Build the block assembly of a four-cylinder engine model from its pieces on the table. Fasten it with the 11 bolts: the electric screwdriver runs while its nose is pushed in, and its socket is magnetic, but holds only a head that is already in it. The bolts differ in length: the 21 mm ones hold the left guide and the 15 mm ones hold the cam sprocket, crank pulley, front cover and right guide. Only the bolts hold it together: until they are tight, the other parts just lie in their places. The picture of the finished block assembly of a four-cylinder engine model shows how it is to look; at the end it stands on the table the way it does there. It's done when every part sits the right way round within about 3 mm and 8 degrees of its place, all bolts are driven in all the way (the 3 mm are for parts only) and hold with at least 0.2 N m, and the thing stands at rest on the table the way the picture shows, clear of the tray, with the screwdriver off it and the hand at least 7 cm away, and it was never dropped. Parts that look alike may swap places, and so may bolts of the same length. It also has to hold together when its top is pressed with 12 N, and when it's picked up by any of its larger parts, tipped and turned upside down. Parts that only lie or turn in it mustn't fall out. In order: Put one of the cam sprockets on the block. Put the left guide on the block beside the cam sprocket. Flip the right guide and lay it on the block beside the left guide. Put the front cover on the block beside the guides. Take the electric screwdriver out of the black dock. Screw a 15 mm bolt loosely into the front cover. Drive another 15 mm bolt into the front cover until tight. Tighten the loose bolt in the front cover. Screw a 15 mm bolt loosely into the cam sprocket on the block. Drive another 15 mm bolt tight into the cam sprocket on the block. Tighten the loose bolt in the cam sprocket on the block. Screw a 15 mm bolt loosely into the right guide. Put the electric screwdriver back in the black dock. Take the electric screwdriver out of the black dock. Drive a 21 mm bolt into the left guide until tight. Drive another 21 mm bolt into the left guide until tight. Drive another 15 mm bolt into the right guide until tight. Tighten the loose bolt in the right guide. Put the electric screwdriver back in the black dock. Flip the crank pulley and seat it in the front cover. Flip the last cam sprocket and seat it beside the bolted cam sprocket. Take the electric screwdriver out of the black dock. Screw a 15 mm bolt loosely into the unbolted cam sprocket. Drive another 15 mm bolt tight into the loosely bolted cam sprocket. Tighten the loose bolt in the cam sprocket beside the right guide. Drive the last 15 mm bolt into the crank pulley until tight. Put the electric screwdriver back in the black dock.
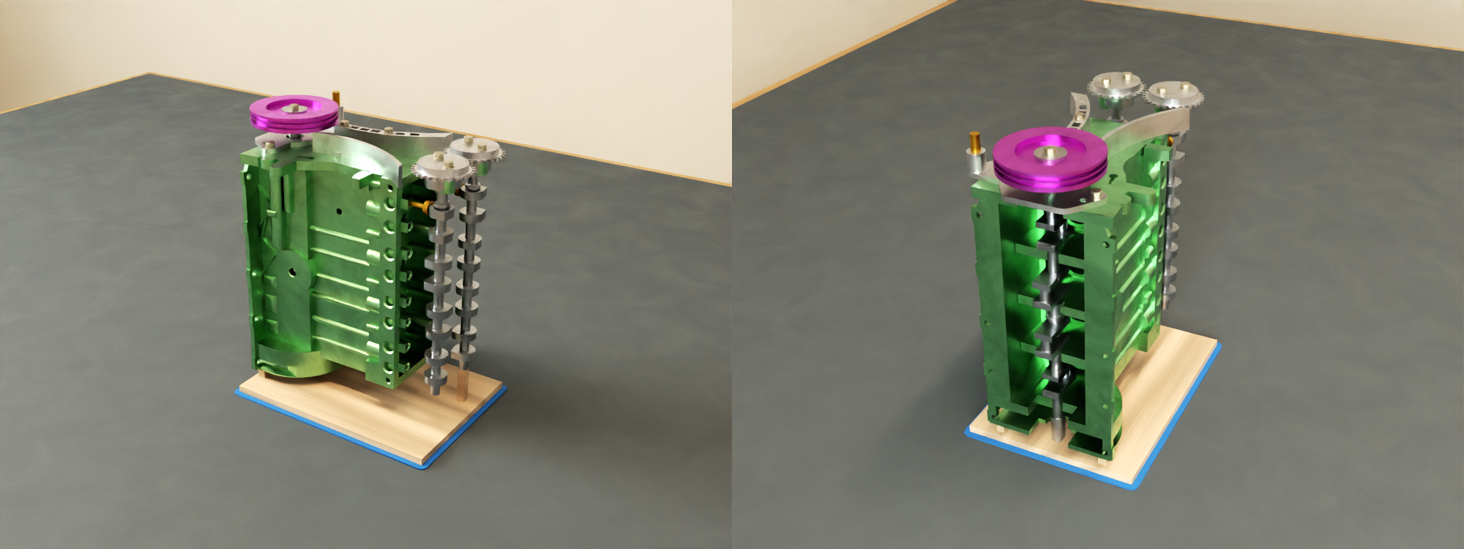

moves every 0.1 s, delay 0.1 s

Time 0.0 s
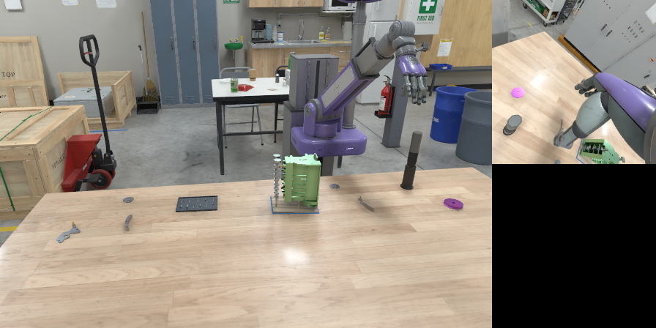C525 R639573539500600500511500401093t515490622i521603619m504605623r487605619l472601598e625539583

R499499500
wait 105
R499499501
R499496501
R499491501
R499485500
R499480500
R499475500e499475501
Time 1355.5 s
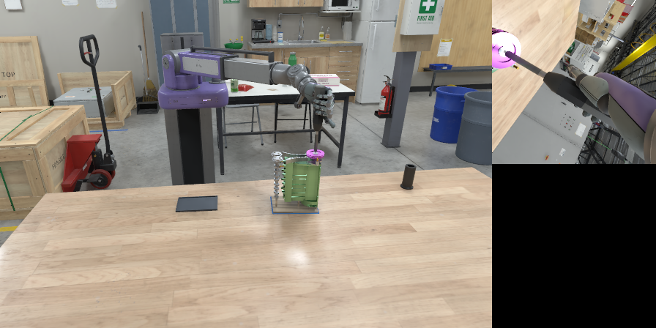C525 R553579507464530412593508465000t565596579i521543588m505534581r489532576l472539572e527559578

R499501501
hold
hold
hold
hold
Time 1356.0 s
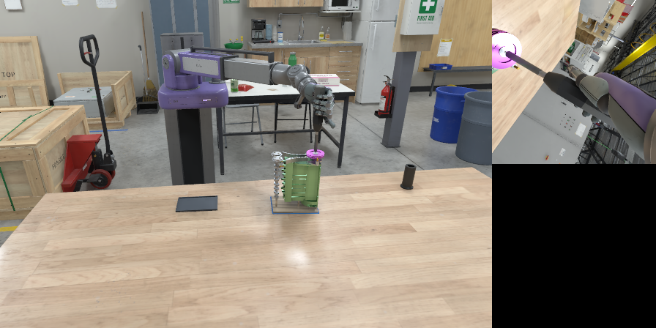C525 R553580507464530412593508465000t565596579i521543588m505534581r489531576l472539572e527559578

hold
R499501500
hold
R499501501
R499501501499501500500i500498495
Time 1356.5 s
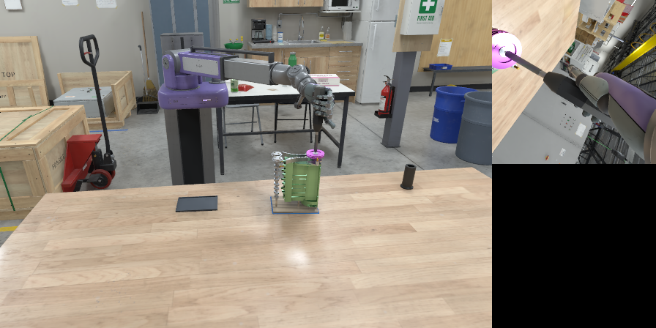C525 R553580507464530412593508465000t565596579i521543588m505534581r489531576l472539572e527559578

hold
R499501501
R499501501500500500500
hold
hold
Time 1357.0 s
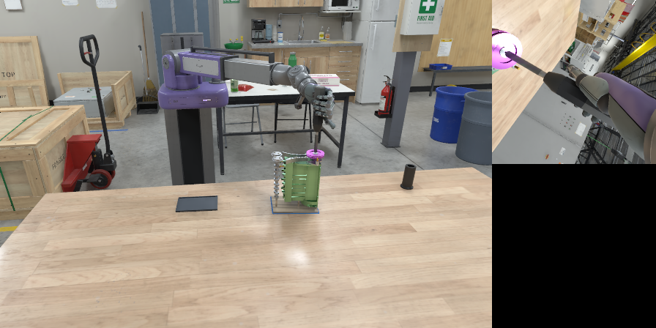C525 R553580507464530412593508464000t565596579i521543588m505534581r489531576l472539572e528559578

hold
hold
hold
hold
hold
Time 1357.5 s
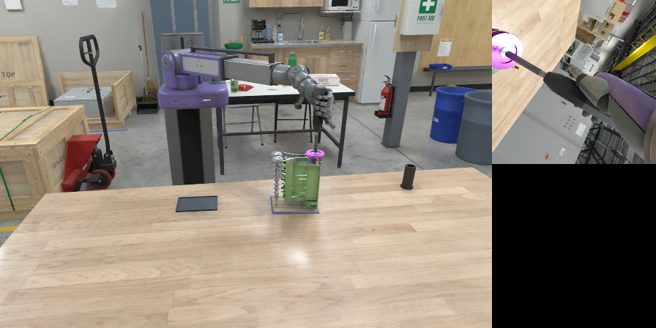C525 R553580507464530412593508464000t565596579i521543588m505534581r489531576l472539572e528559578

hold
hold
hold
hold
hold
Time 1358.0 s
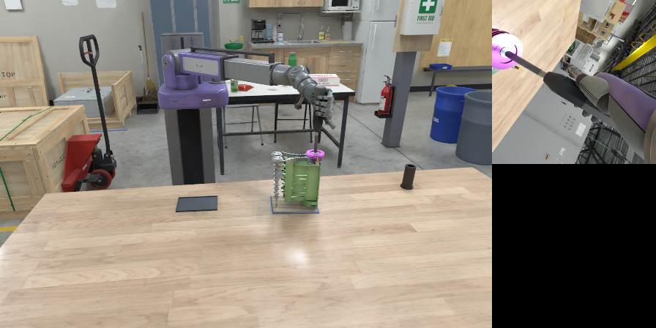C525 R553580507464530412593508464000t565596579i521543588m505534581r489531576l472539572e528560578

R499501501
hold
R498501501
R498501501
hold
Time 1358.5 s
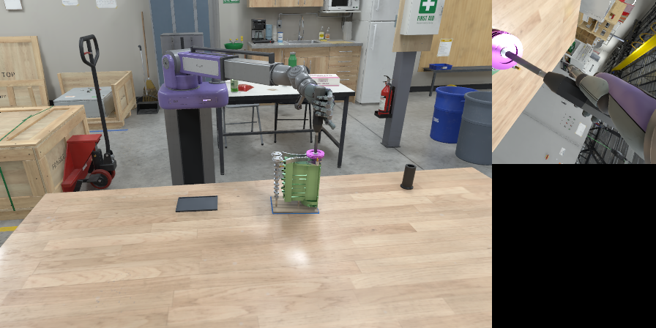C525 R553580507464530412593508464000t565596579i521543588m505534581r489531576l472539572e527560578

hold
hold
R499501501
R499502501
hold
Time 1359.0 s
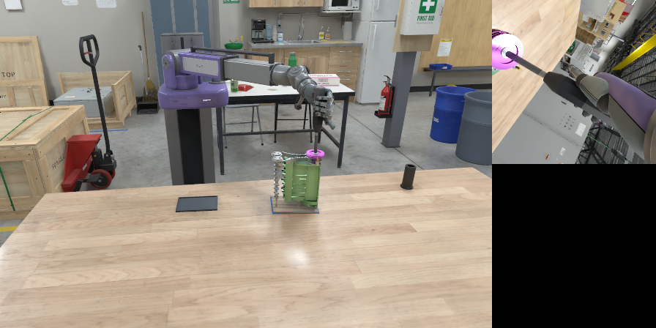C525 R553581507464530412593508464000t565596579i521543588m505534581r489531576l472539572e527560578

R499502500
hold
R499502501
hold
hold
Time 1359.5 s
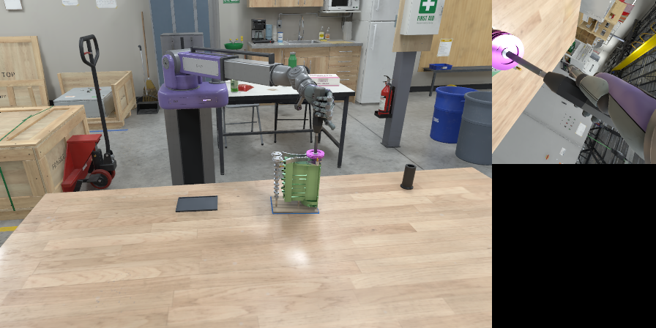C525 R553581507464530412593508464000t565596579i521543588m505534581r489531576l472539572e528560578

hold
hold
hold
hold
hold
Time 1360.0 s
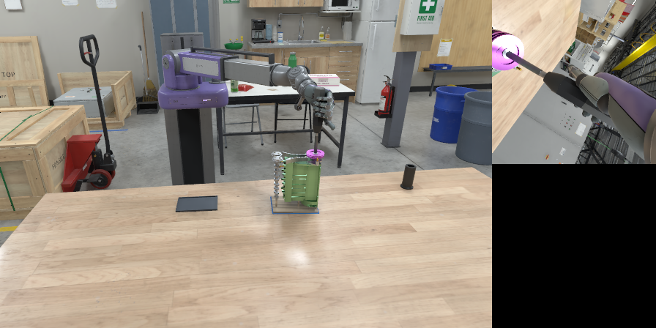C525 R553581507464530412593508464000t565596579i521543588m505534581r489531576l472539572e528560578

hold
hold
Rm500499494
hold
hold
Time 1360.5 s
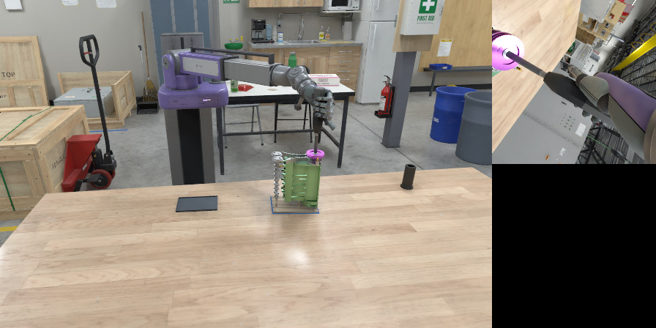C525 R553581507464530412593508464000t565596579i521543588m505534581r489531576l472539572e527560578

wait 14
R499499500
R498497500
R498495500
R499494500
R499493501
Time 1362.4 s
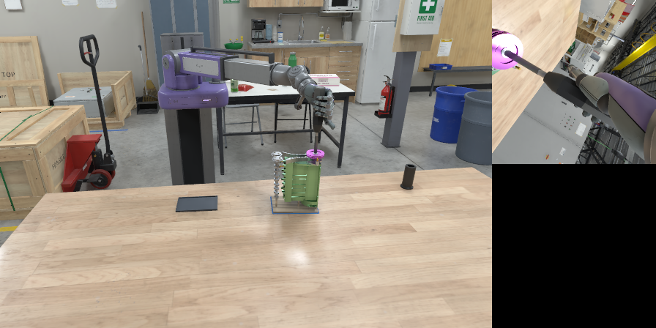C525 R553580507464530412593508464000t565596579i521543588m505534581r489531576l472539573e527560578

R499492502
R498491502
R499492501
R499492500
R499493501
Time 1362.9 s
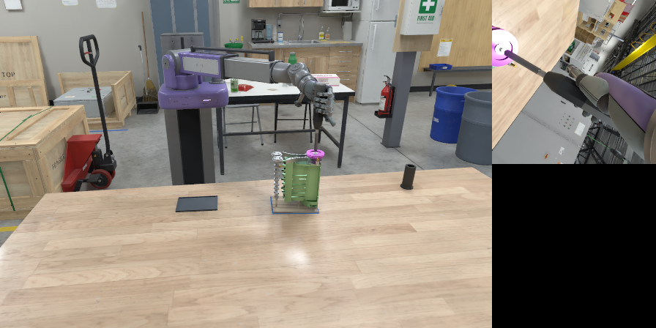C525 R553577507464529412593508464000t565596579i521543588m505534581r489531576l472539573e528557578

R498493501
hold
hold
hold
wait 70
R503496503501500498500
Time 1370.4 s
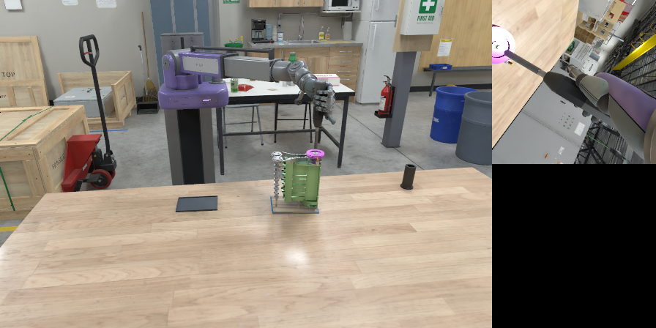C525 R553576507463529412593508464000t565596579i521543588m505534581r489531576l472539573e527556578

R508495505502499496500
R514495510504500495500
R518497514505501494500
R521505520503500497500
R522514524501499501500
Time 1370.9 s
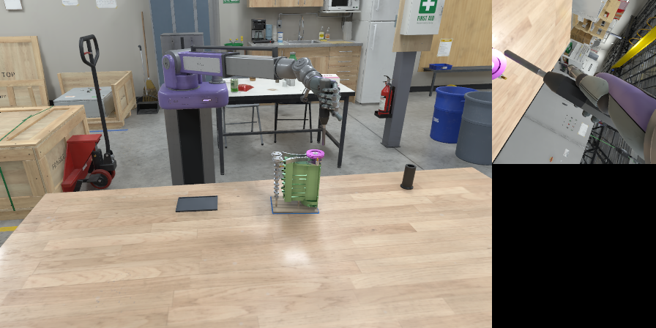C525 R560576511465536413593503464000t565596579i521543588m505534581r489531576l472539573e531554580

R520521526499497504500
R517522525497496506500
R510515517497496504500
R504506508499498502500
hold
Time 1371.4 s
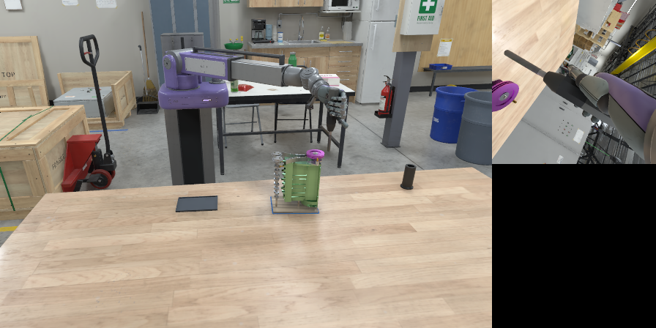C525 R568585521468530410595508469000t565596579i521543588m505534580r489531576l472539573e538563589

hold
hold
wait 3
B502503500
B507512500
B514523500
